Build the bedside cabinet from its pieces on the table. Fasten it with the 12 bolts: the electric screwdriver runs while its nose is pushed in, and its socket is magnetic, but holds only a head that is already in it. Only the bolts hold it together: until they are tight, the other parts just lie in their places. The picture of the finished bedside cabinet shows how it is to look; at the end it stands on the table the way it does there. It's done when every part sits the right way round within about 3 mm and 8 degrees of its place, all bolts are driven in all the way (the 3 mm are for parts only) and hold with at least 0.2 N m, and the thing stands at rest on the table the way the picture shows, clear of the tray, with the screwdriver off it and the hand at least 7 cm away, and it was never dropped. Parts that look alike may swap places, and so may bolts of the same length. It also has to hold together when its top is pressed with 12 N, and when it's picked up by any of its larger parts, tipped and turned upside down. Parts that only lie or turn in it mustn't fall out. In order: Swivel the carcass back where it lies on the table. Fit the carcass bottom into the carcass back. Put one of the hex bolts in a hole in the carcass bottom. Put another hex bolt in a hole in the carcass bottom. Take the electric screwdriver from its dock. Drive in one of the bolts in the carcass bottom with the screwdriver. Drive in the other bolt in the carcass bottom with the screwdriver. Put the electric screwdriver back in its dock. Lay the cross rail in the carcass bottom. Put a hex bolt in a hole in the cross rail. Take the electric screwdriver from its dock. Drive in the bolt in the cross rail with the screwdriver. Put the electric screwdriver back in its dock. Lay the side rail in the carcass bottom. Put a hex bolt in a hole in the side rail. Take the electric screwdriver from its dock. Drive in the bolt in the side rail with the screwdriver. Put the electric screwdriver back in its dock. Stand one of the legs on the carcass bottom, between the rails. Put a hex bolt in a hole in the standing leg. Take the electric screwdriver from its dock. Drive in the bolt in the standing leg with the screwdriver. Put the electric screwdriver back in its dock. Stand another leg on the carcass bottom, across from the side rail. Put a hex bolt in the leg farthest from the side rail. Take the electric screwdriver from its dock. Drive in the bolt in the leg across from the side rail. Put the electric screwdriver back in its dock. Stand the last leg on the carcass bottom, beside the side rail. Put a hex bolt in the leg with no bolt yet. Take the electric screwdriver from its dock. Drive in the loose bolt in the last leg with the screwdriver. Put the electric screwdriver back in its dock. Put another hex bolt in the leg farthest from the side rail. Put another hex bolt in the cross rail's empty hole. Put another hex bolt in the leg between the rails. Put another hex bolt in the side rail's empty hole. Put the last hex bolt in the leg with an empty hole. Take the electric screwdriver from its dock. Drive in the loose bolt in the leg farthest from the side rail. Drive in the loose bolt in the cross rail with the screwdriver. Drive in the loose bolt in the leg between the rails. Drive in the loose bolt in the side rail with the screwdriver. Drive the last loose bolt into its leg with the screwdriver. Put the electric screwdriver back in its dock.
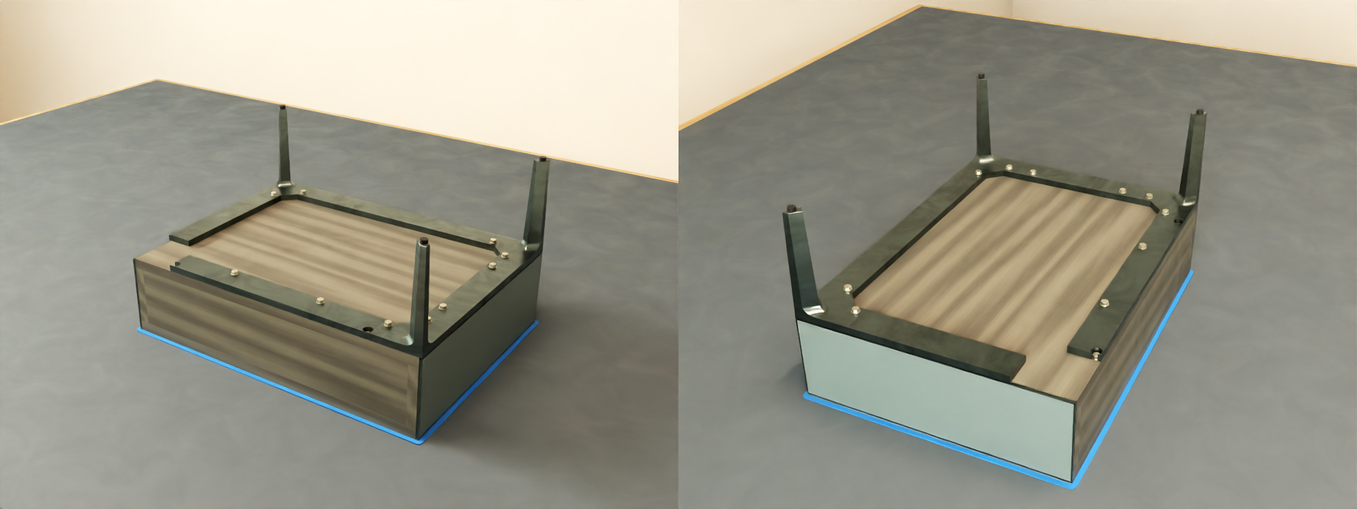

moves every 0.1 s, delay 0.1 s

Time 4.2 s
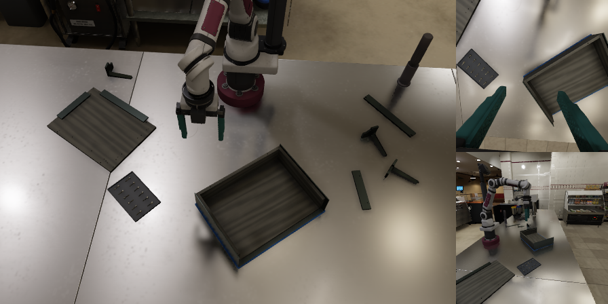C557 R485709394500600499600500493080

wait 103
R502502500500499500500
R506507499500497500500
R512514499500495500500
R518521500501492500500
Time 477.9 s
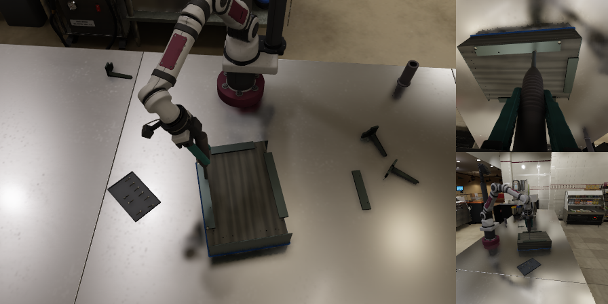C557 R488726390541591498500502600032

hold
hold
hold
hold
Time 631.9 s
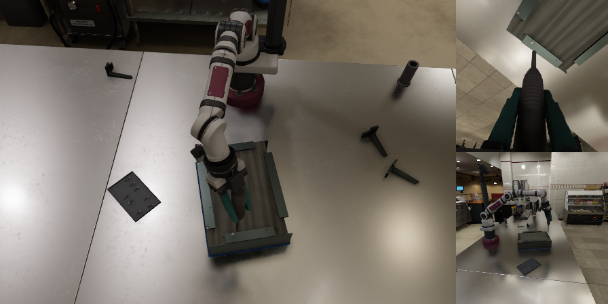C557 R508718345527591469574500567032

R497505500
hold
hold
hold
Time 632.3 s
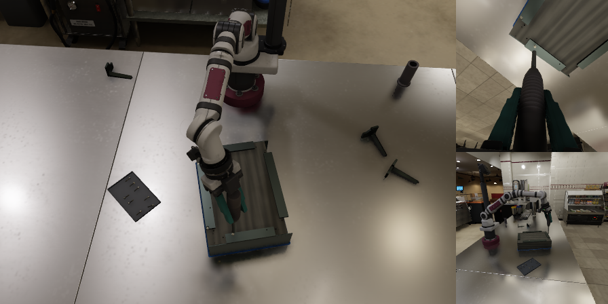C557 R507720345527591469574500567032

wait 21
R500501501
R500506501
R499508501
R499507501
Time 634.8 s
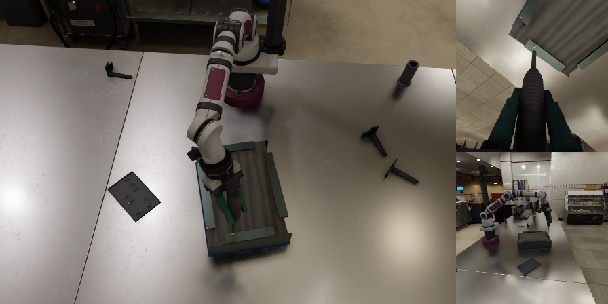C557 R507722345527591469574500567032

R500504501
R500502501
R500501500
R500502500
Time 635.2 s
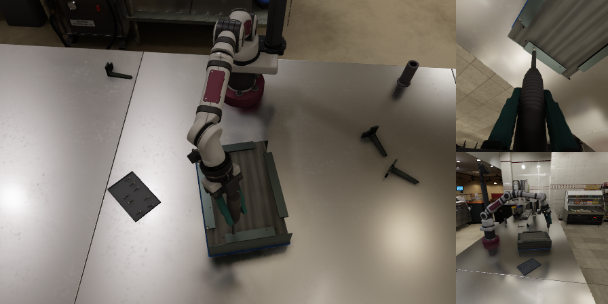C557 R507723346527591469574500567032

R500503500
R500503500
R500503500
R500503501
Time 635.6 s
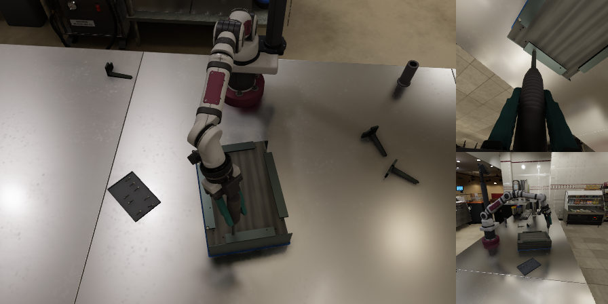C557 R507725345527591469574500567032

R500503501
R500503500
R500504500
R500504500
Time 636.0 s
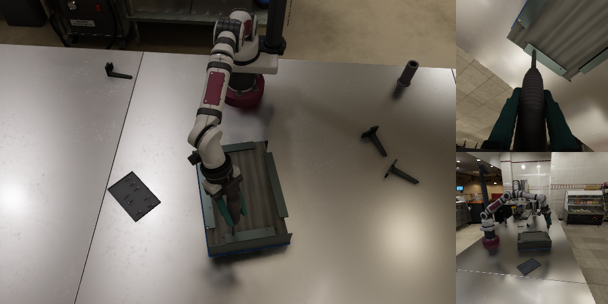C557 R507726346527591469574501567032

hold
R500504500
R500505501501500499500
hold
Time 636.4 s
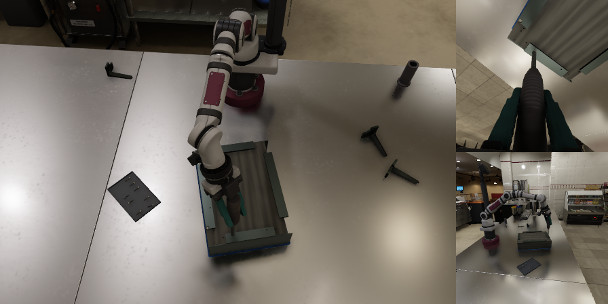C557 R507726345526591469574501567032

hold
R502504500
R501505499
hold
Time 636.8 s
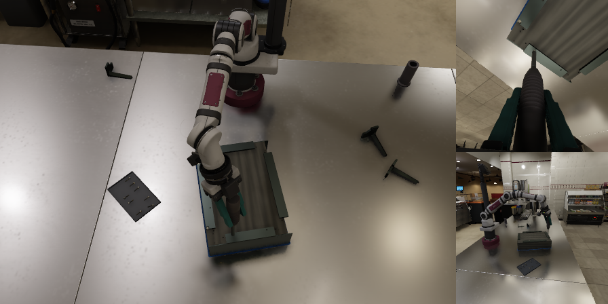C557 R506727346527591469574501567032

R501504500
R501504500
R501505500
hold
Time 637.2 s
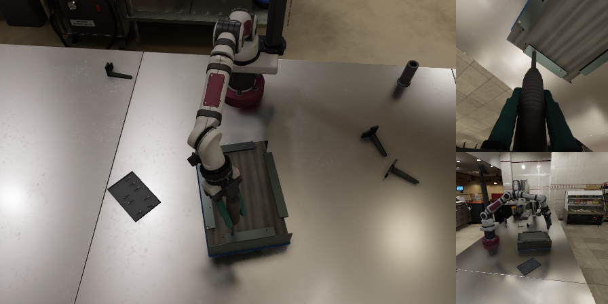C557 R506727346526592470574501567032

hold
hold
R501505499
hold
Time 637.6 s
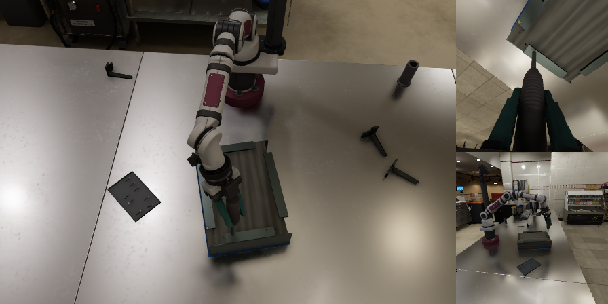C557 R506727346527591470574501567032

hold
hold
R501505500
hold
